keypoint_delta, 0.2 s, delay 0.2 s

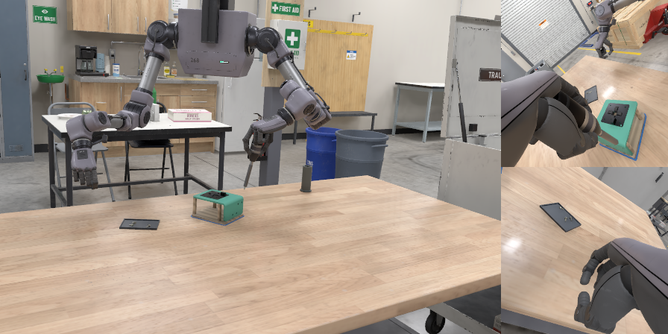R -512 496 1655, 8 100 5, 35 2 -94, 2, tips 15 34 109, 22 59 110, 5 43 74, -11 40 66, -27 38 59. L 34 331 1630, -22 98 -1, 94 22 27, 25, tips 15 -28 124, 22 -68 125, 5 -68 125, -12 -43 56, -28 -40 51. Base. Camera 560, 1 23 97, 100 -6 0

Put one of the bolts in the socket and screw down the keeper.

R504501499499499504502499496t500500500i500501500m500500500r500500500l500500500 L503498500487497495515504503t504469488i499516495m500513495r500501501l500501500 B490463458
